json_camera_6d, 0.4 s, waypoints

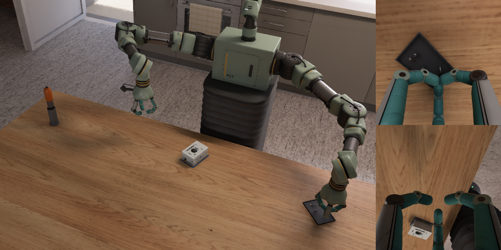R -202 -57 1720, -4 79 61, 65 -44 61, 26, tips 0 -21 132, 18 10 132, -18 10 132. L 531 337 1447, -4 79 62, 100 -1 8, 3, tips 0 12 125, 8 -2 124, -8 -4 124. Base. Camera 1158, 4 -79 -61
{"right": {"position": [-0.202, -0.057, 1.720], "rotation": [-0.755, -0.429, 0.496, 0.654, -0.441, 0.614], "gripper": 0.026, "thumb": [0.000, -0.021, 0.132], "index": [0.018, 0.010, 0.132], "middle": [-0.018, 0.010, 0.132]}, "left": {"position": [0.531, 0.337, 1.447], "rotation": [-0.071, -0.617, 0.783, 0.997, -0.013, 0.081], "gripper": 0.003, "thumb": [0.000, 0.012, 0.125], "index": [0.008, -0.002, 0.124], "middle": [-0.008, -0.004, 0.124]}, "base": [0.000, 0.000, 0.000]}

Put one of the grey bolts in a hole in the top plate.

{"right": {"position": [-0.202, -0.057, 1.721], "rotation": [-0.755, -0.427, 0.497, 0.654, -0.442, 0.614], "gripper": 0.026, "thumb": [0.000, -0.020, 0.132], "index": [0.019, 0.010, 0.132], "middle": [-0.018, 0.010, 0.132]}, "left": {"position": [0.536, 0.346, 1.449], "rotation": [-0.191, -0.612, 0.768, 0.981, -0.088, 0.174], "gripper": 0.025, "thumb": [0.000, 0.020, 0.132], "index": [0.017, -0.010, 0.133], "middle": [-0.018, -0.010, 0.133]}, "base": [0.000, 0.000, 0.000]}
